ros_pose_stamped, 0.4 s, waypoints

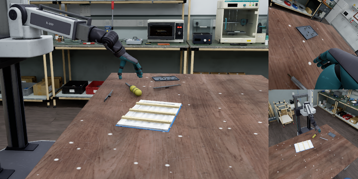R 635 -84 826, 0 0 -100, 87 49 0, 92, tips 15 -6 122, 21 101 120, 4 101 123, -12 102 120, -28 97 101. Base. Camera 800 -1617 1165, -9 96 -26, 100 9 0
pose: {position: {x: 0.6355, y: -0.0840, z: 0.8264}, orientation: {x: 0.504, y: 0.863, z: 0.002, w: 0.000}}
gripper: {position: 0.0919}
thumb: {thumb_x: 0.0155, thumb_y: -0.0058, thumb_z: 0.1220}
index: {index_x: 0.0211, index_y: 0.1013, index_z: 0.1197}
middle: {middle_x: 0.0036, middle_y: 0.1009, middle_z: 0.1230}
ring: {ring_x: -0.0123, ring_y: 0.1019, ring_z: 0.1199}
little: {little_x: -0.0284, little_y: 0.0970, little_z: 0.1009}
base: {forward: 0.0000, left: 0.0000, turn_left: 0.000}

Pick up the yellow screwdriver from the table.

pose: {position: {x: 0.6558, y: -0.1199, z: 0.8259}, orientation: {x: 0.501, y: 0.866, z: -0.002, w: -0.001}}
gripper: {position: 0.0611}
thumb: {thumb_x: 0.0145, thumb_y: 0.0118, thumb_z: 0.1220}
index: {index_x: 0.0211, index_y: 0.0862, index_z: 0.1235}
middle: {middle_x: 0.0036, middle_y: 0.0829, middle_z: 0.1230}
ring: {ring_x: -0.0123, ring_y: 0.0848, ring_z: 0.1192}
little: {little_x: -0.0281, little_y: 0.0848, little_z: 0.1058}
